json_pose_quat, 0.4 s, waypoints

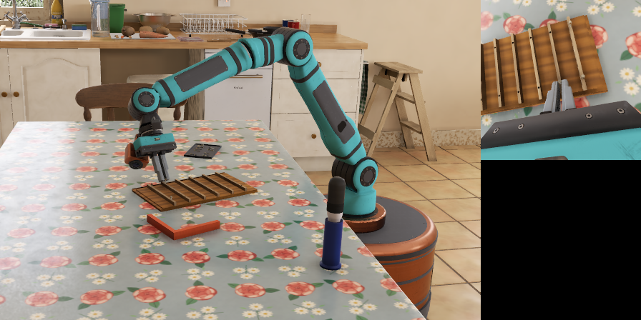R 945 -10 796, 8 54 -84, 99 -14 0, 6. Base. Camera 1953 1412 1395, -65 -70 -30, -74 67 3
{"arm": {"position": [0.945, -0.010, 0.796], "rotation": [0.187, -0.725, -0.628, -0.214], "gripper": 0.006}, "base": [0.000, 0.000, 0.000]}

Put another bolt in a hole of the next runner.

{"arm": {"position": [0.945, -0.010, 0.795], "gripper": 0.012}}
